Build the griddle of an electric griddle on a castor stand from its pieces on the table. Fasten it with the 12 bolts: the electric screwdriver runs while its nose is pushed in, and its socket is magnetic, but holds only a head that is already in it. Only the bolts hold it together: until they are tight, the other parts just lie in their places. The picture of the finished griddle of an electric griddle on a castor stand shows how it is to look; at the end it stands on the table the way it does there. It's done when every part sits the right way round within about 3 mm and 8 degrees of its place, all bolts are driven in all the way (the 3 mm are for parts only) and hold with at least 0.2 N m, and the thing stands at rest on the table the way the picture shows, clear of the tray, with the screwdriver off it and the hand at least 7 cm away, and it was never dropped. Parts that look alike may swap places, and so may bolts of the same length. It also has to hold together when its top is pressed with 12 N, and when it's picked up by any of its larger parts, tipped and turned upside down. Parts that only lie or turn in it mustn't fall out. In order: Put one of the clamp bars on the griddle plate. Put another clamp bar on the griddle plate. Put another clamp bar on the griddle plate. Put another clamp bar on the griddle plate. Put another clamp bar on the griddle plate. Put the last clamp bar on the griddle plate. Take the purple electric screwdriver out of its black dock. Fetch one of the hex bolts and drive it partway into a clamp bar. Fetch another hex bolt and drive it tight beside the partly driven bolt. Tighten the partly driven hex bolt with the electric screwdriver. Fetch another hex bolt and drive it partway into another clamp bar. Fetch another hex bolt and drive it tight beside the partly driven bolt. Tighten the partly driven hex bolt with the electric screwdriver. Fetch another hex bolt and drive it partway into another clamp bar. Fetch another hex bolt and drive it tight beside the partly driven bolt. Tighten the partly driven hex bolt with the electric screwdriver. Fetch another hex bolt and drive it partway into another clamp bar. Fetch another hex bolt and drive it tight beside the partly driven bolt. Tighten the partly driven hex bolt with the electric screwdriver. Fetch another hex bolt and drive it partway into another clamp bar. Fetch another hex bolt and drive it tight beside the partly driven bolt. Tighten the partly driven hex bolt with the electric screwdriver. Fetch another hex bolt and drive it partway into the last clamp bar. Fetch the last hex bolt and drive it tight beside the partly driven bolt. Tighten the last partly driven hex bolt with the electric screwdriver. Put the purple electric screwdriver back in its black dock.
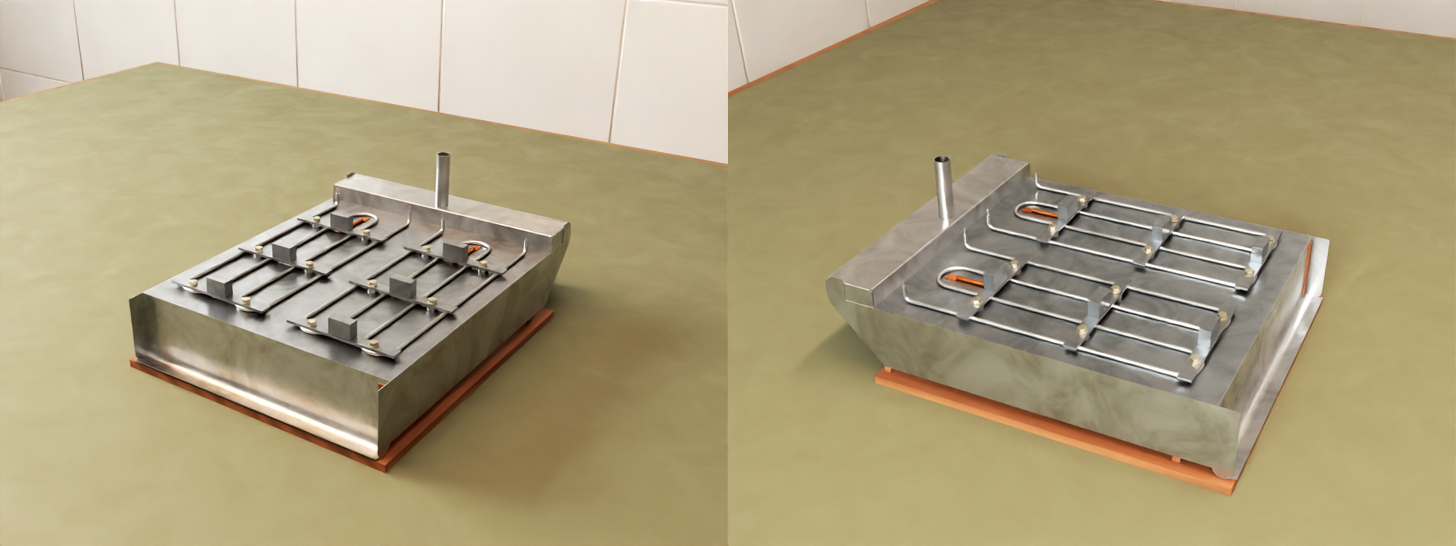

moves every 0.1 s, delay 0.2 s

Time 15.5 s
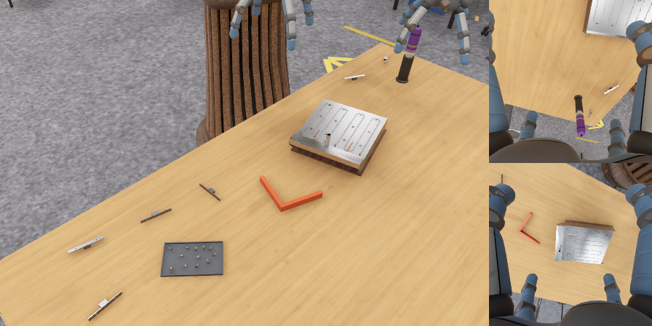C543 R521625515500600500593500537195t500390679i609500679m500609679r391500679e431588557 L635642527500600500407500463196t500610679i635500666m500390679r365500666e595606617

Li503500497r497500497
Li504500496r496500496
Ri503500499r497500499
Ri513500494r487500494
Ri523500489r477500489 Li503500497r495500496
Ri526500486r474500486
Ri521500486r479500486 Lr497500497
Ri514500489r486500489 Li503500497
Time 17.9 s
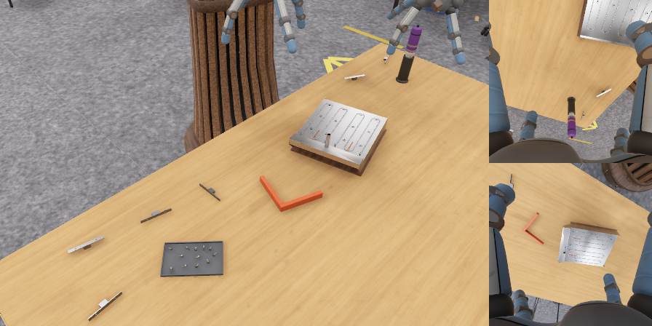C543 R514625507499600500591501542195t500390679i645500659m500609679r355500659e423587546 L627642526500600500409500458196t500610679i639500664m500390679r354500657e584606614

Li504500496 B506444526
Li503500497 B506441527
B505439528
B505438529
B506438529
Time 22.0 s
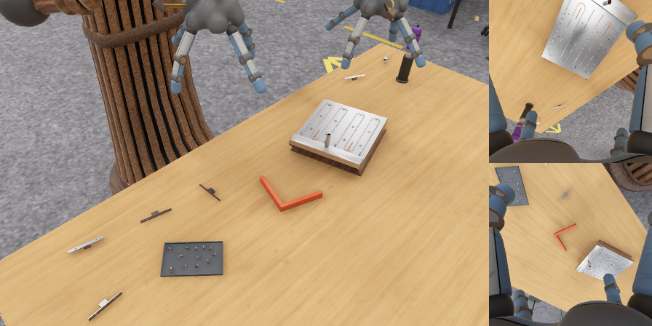C543 R485625459500600500573500569195t500390679i645500659m500609679r355500659e387587466 L588640511501600499426500433196t500610679i646500658m500390679r354500657e518605582

L507490495497503498500e515496505
L507489495497503498500e515495505
L506489494497503498500e515495504
L506489494497504497500e515495506
L506489495497504497500e516494507
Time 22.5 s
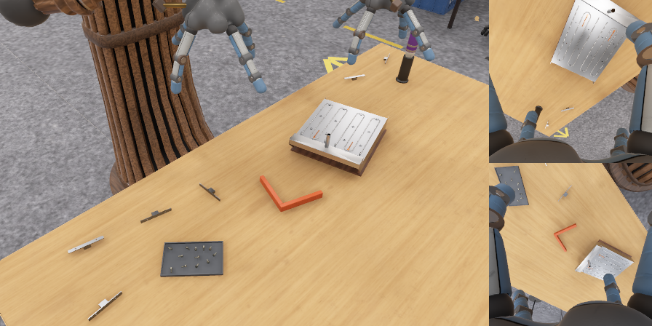C543 R485625459500600500573500569195t500390679i645500659m500609679r355500659e387587466 L592635507505600494423500436196t500610679i646500658m500390679r354500657e524604585

L506489496497504498500e517494508
L505491497497504498500e518494510
L505493498497505498500e518494511
L504495499498505498500e518494512
L503496501498505498500e519494514
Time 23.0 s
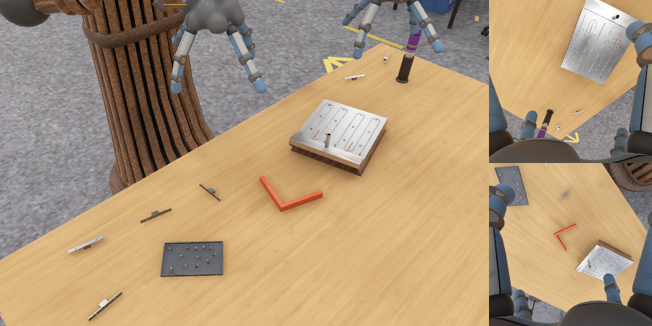C543 R485625459500600500573500569195t500390679i645500659m500609679r355500659e387588466 L595629504510599489418502442196t500610679i646500658m500390679r354500657e532602589

L503497504499505499500e519494515
L503499507499504500500e519493516
L504499509e519493518
L504499512499502500500e519492519
L503501515500502501500e518492520
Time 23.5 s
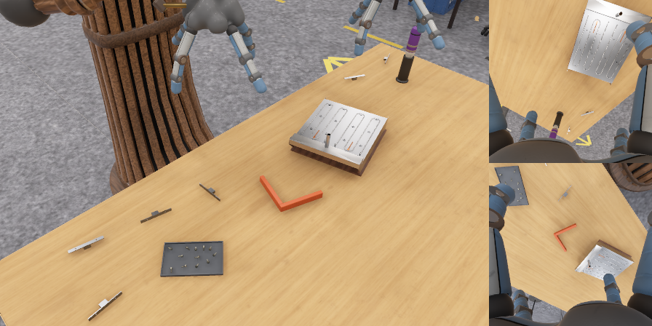C543 R485625459500600500573500569195t500390679i645500659m500609679r355500659e387588466 L597628504512598486414504450196t500610679i646500658m500390679r354500657e542599598

L503501517e517492520
L504501519501500501500e517492521
L504501522e516492522
L503502523501499501500e514492523
L502504524502499502500e513491522
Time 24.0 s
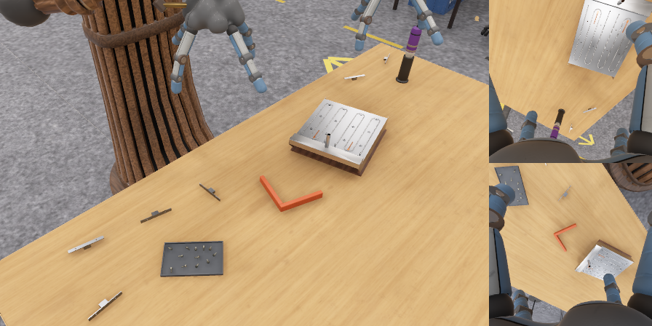C543 R485625459500600500573500569195t500390679i645500659m500609679r355500659e387588466 L600629512512598487413504452196t500610679i646500658m500390679r354500657e550596610

L500506525502499503500e512492522
L499507526502498503500e511493522
L497508526503498503500e510493522
L496508525503499503500e509492520
L496509525503499503500e507493519
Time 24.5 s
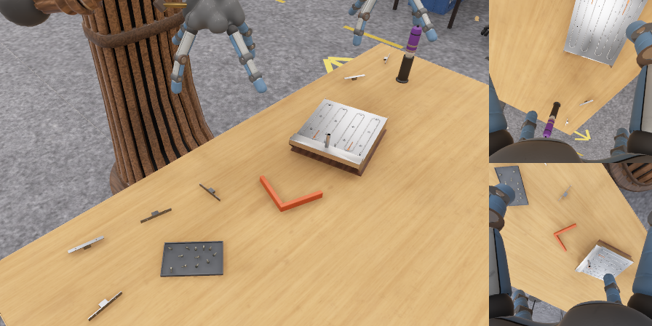C543 R485625460500600500573500569195t500390679i645500659m500609679r355500659e387588466 L601632525510599490414503450196t500610679i646500658m500390679r354500657e556594625

L495509524503499503500e506494518
L494509522503499503500e505494516
L494508521503498503500e504494515
L494508520502498503500e504495513
L495507518502499503500e503496511
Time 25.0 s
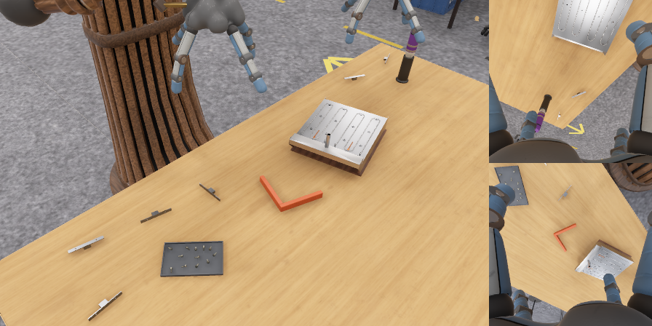C543 R485625460500600500573500569195t500390679i645500659m500609679r355500659e387587466 L599637538505600495415502448196t500610679i646500658m500390679r354500657e559591637

L495506516502499502500e503496509
L495505513502499502500
L495504510e502497504
L496502507501500501500
L498501505501500501500
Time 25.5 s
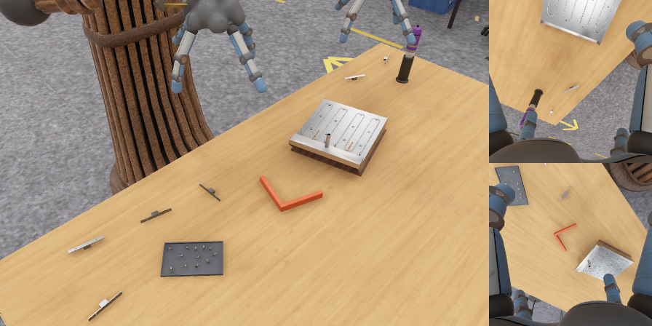C543 R485625460500600500573500569195t500390679i645500659m500609679r355500659e387588466 L596642547501600499416501446196t500610679i646500658m500390679r354500657e559590644

hold
L499499501
hold
hold
hold
hold
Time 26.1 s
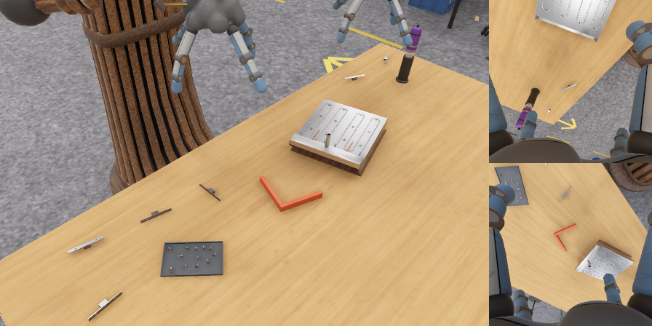C543 R485625460499600500573501569195t500390679i645500659m500609679r355500659e387587466 L595643550500600500416500446196t500610679i646500658m500390679r354500657e559590646

Rt500503500m500498500 L499499502t500497500m500503500
R498501500500504500500t500509500m500492500e501498498 L500499507t500491500m500509500
R498503500500508500500t500512500m500488500e499496496 L501499514500502500500t500488500m500512500
R497505500500515500500t500510500m500489500e496492493 L503499524500503500500t500490500m500511500e498498517
R496508500500521500500t500507500m500489500e493488490 L504499532500504500500t500493500m500511500
R495510499500525500500t500505500m500489500e491483487 L505500538500505500500t500495500m500511500
R495510498500527500500t500505500m500489500e491479485 L507500542500505500500t500495500m500511500
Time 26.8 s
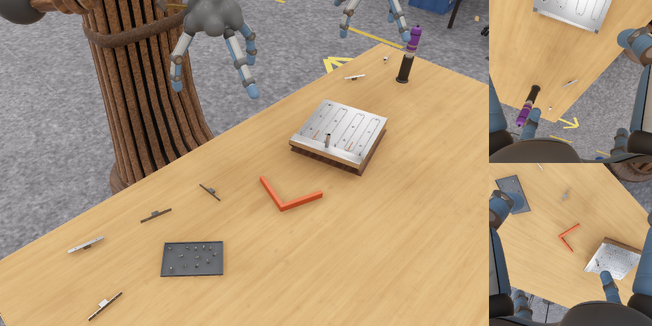C543 R485627459499600500584501555173t500404679i645500659m500596679r355500659e385586465 L597643557500600500414500448173t500596679i646500658m500404679r354500657e558590651

R496510498500528500500t500506500m500489500e492477484 L509500545500506500500t500494500m500511500
R496510498500527499500t500507500m500489500e493479485 L509501546501506501500t500493500m500511500
R495510498501526499500t500508500m500489500e495493495 L509500546501506501500t500492500m500511500
R495510499501526500500t500508500m500489500 L508499546500506500500t500492500m500512500
R496510500500526500500t500508500m500489500 L507499545500506500500t500492500m500512500e489492529
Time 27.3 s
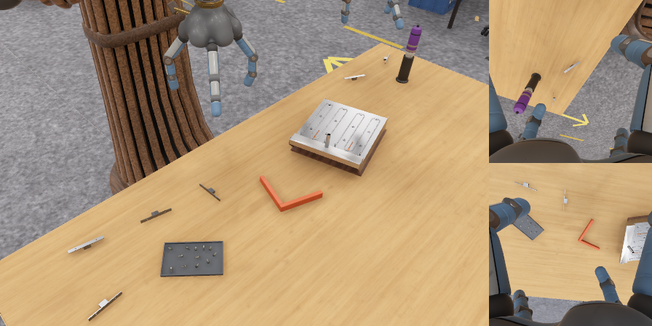C543 R483633458499600499600501506146t500413679i645500659m500579679r355500659e380575457 L602643581500600500409500458146t500587679i646500658m500421679r354500657e552589669

R496511499500527500500t500508500m500488500 L507501544501505500500t500492500m500512500
R496511498500527500500t500508500m500488500e499508506 L507500539501504500500t500492500m500512500
R496512498500527500500t500508500m500488500e497500500 L505500532500504501500t500492500m500512500
R496510498499526500500t500509500m500487500 L504499524500503500500t500491500m500512500
R495509499500523500500t500511500m500487500 L503498517501502500500t500489500m500513500
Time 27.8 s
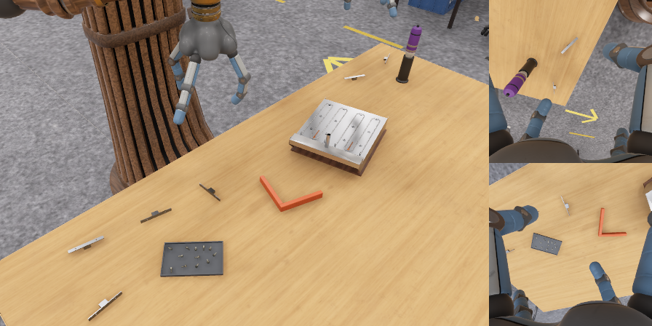C543 R481639457499600500590501456116t500426679i645500659m500562679r355500659e379582462 L607644604500600500405500468115t500574679i646500658m500439679r354500657e545586686

R496507499500516499500t500512500m500487497 L501498511t500488500m500513496
R497504499500510499500t500512500m500487491 L500499507501501500500t500488500m500513491
R498501499499505500500t500513500m500488488 L499499504t500487500m500511489
R498500500t500513499m500488487 L499499503t500487499m500512488
Rt500513493m500489492 Lt500487493m500511492
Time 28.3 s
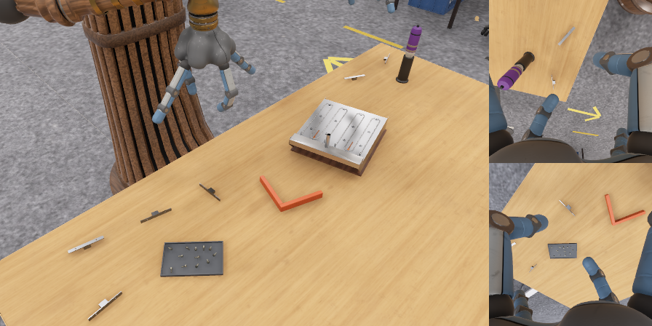C543 R480643457500600500570500429078t500444679i645500659m500541673r355500659e377587466 L608644611500600500404500472078t500556679i646500658m500459673r354500657e542584691

Rt500513488m500489496 Lt500487488m500510495
Rt500511487m500493498 Lt500490487m500507498
Rt500512490m500495499 Lt500488490m500505499
Rt500509495 Lt500490495m500503500
R499501500t500507498 L498500500
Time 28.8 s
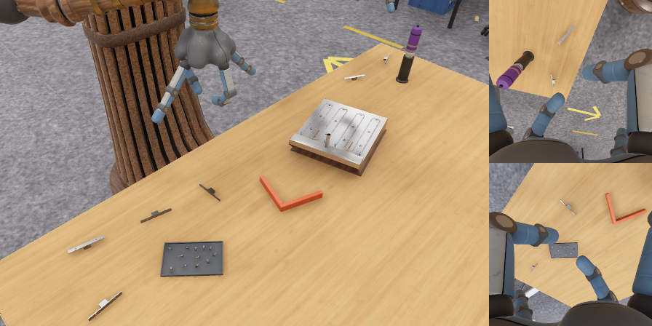C543 R480643457499600499570500429042t500465666i645500659m500526663r355500659e377587466 L608644612500600500404500472043t500536666i646500658m500474663r354500657e542584691

R499504500t500504500 L498503500t500496500
R498508500e501507497 L499508500e503507500
R498513500t500496500i499500500m500493496r501500500e501513496 L499512500t500504500i498500502m500507496r503500503e504513501
R499517501t500502500i501500499m500500501r499500499e502518498 L498516500t500498500i501500500m500500501r500500501e503518500
R499520500i503500497m500501501r497500497e502520499 L499519500m500499501e501521499
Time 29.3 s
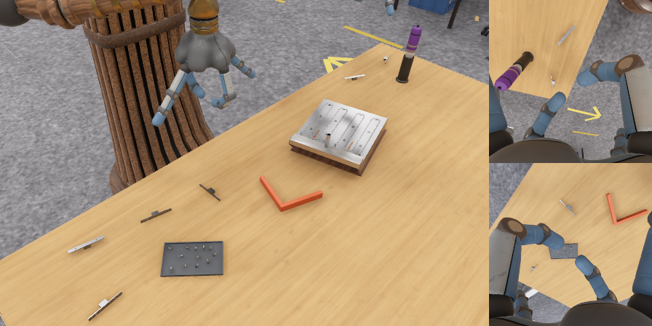C543 R480646457499600499570500429031t500474663i645500659m500524662r355500659e377588466 L608647612500600501404500472031t500526663i646500658m500476663r354500657e542585692

R498524500e502524499 L499523500e501525498
R498527500e502528499 L498526500e502528499
R499530500e502532498 L498530500m500499500e502532500
R499532500e502535497 L499532500e503536500
R499534501e502539495 L499534500e505539502
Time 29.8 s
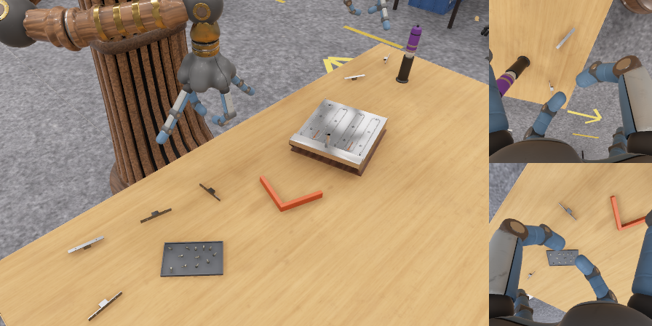C543 R480660457499600499570500429028t500476663i643500660m500524663r357500660e377600467 L608660612500600500404500472029t500524663i646500658m500476663r355500659e542598691

R498536501e501543492 L498535500e507542504
R498537500e501546489 L498536500e509546505
R498537500e501549486 L499536500e511549507
R499536500e501552483 L499535501e514551509
R499535500e501555480 L499534501e516554511
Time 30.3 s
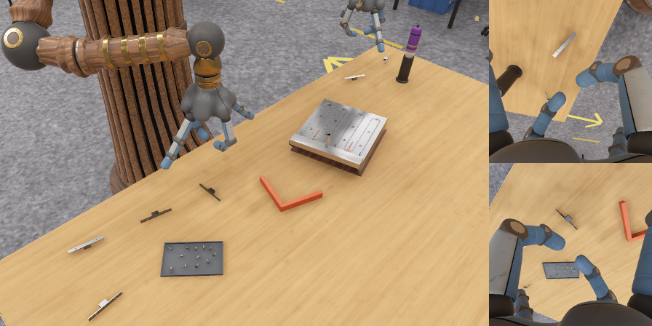C543 R480680457499600500570500429028t500476663i643500660m500524663r357500660e378616470 L608680612499600500404500472029t500524663i645500658m500476663r355500659e539614689

R498534500e501557478 L498533500e518556513
R498532501e500558475 L498531500e521556515
R498529500e500558472 L499529500e522556517
R498526500e500557470 L499526500e524556517
R499523500e500555469 L498523500e525554518
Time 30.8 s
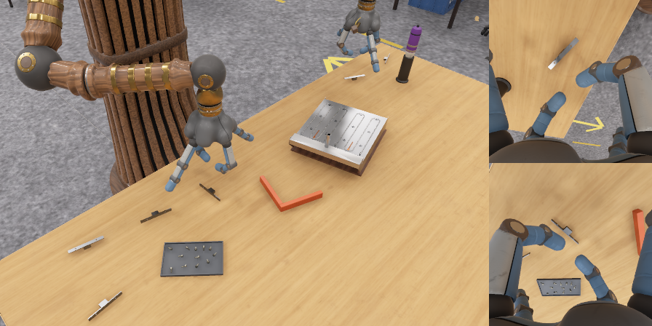C543 R480699457499600500570500429028t500476663i643500660m500524663r357500660e378632473 L608699612500600501404500472029t500524663i645500658m500476663r355500659e537630687

R499519500e500553468 L498519500e525551519
R499515500e500549468 L498515500e525547519
R498511500e500543469 L499510500e525542518
R498507500e500537470 L499506500e524535517
Re501529472 Le522528516
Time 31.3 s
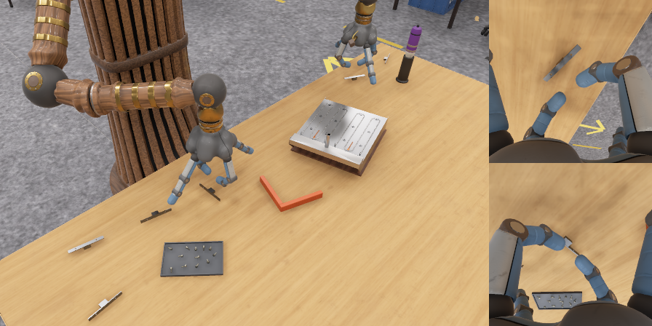C543 R480710457499600499570500429028t500476663i643500660m500524663r357500660e378645473 L608710612500600501404500472029t500524663i645500658m500476663r355500659e537643687

Re501523476 Le519522513
Re501520478 Le518519512
Re502519480 Le516518511
Re502512485 Le513512508
hold
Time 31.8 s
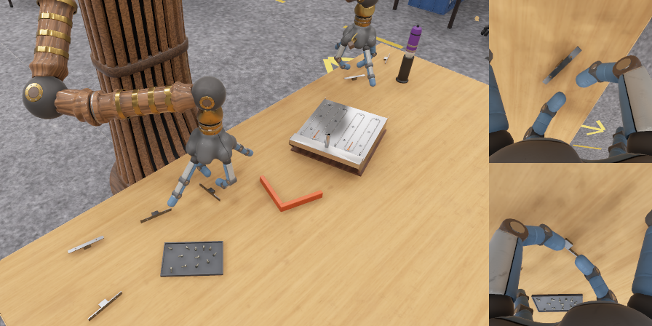C543 R480711457500600499570500429028t500476663i643500660m500524663r357500660e377651470 L608711612500600501404500472029t500524663i645500658m500476663r355500659e540649689

hold
hold
hold
hold
hold
L499500500t500502500m500498500
